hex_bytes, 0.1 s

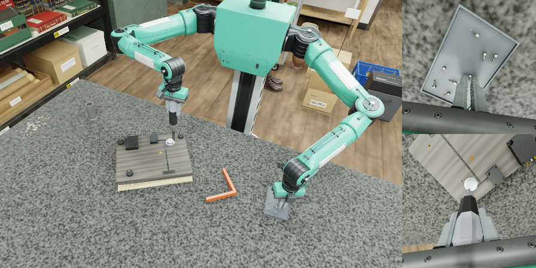R -72 762 920, 0 100 0, -95 0 32, 32. L 384 975 621, 0 100 -3, 100 0 4, 6. Base. Camera 1751, 4 69 72, 100 -6 0

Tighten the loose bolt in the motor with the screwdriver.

800800800800800800CC8800800800800800800ECE800800800
